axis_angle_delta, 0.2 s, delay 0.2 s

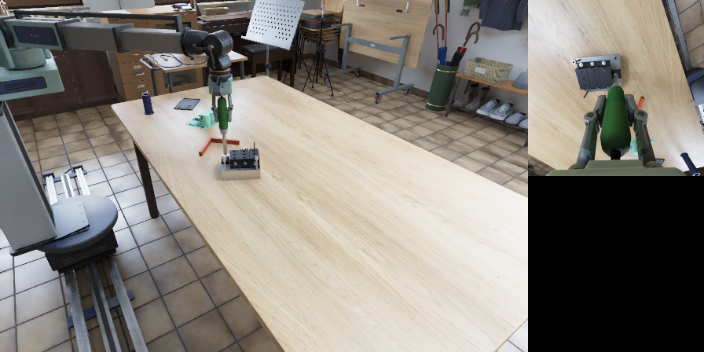R 567 -754 977, 0 0 -100, -87 49 0, 30. Base. Camera 128 -1711 1428, 44 71 -55, 85 -53 1

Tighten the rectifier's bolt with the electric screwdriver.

position: 0.0 0.0 -1.0; gripper: 0.0
